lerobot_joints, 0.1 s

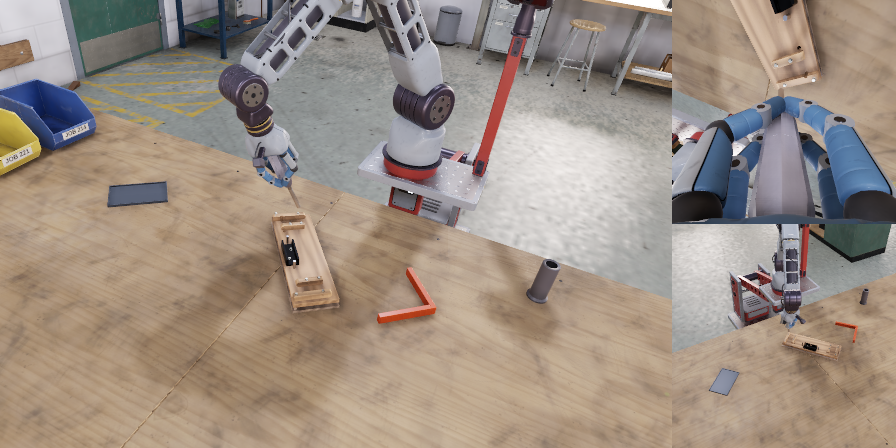R joints 28 29 103 0 71 43, 698 -208 163, -35 18 -92, 28 -92 -29, 0, tips 20 -5 142, 18 5 146, -18 2 145, -18 -7 146. Torso joints 349. Base. Camera 1562 265 764, -75 -28 -59, -41 91 9
{"j1.pos": 27.6, "j2.pos": 29.3, "j3.pos": 103.4, "j4.pos": -0.2, "j5.pos": 70.6, "j6.pos": 43.1, "grip.pos": 0, "thumb_x.pos": 20.2, "thumb_y.pos": -4.7, "thumb_z.pos": 142.3, "index_x.pos": 18.4, "index_y.pos": 4.5, "index_z.pos": 146.1, "middle_x.pos": -18.4, "middle_y.pos": 2.4, "middle_z.pos": 145.4, "ring_x.pos": -18.4, "ring_y.pos": -7.3, "ring_z.pos": 146.5, "t1.pos": 348.7, "forward.pos": 0.0, "left.pos": 0.0, "turn_left.pos": 0.0}

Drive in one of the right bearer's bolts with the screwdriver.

{"j1.pos": 28.5, "j2.pos": 26.5, "j3.pos": 105.8, "j4.pos": 0.5, "j5.pos": 67.5, "j6.pos": 47.6, "grip.pos": 0, "thumb_x.pos": 18.4, "thumb_y.pos": 12.9, "thumb_z.pos": 131.0, "index_x.pos": 18.4, "index_y.pos": -31.3, "index_z.pos": 119.0, "middle_x.pos": -18.4, "middle_y.pos": -33.2, "middle_z.pos": 117.7, "ring_x.pos": -18.4, "ring_y.pos": 31.5, "ring_z.pos": 119.0, "t1.pos": 348.6, "forward.pos": -0.1, "left.pos": -0.2, "turn_left.pos": 0.0}
